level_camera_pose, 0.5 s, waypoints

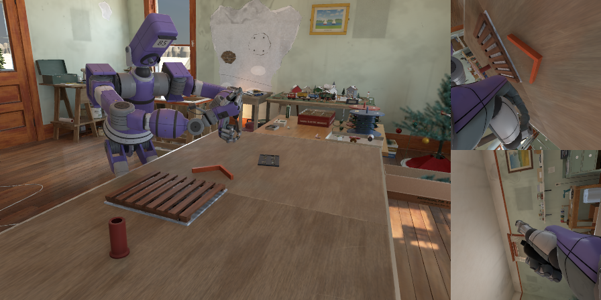R 54 136 1259, 43 -67 61, 84 3 -55, 0, tips 69 94 79, 21 35 77, 5 31 66, -11 31 66. L 68 342 1298, 81 30 -51, 59 -44 67, 0, tips 18 -41 106, 19 -53 108, 6 -45 63, -10 -43 55. Base. Camera 1237, 1 29 96, 100 -2 0
R514534565543433561584503445000t500500500i500500500m500500500r500500500 L517586575581530449559456567000t500500500i500500500m500500500r500500500 B500500500

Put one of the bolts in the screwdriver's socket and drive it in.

Rt495502500i500500496m500501496r500500498 L517582573584527453554455572000t504485491i504515488r500500501
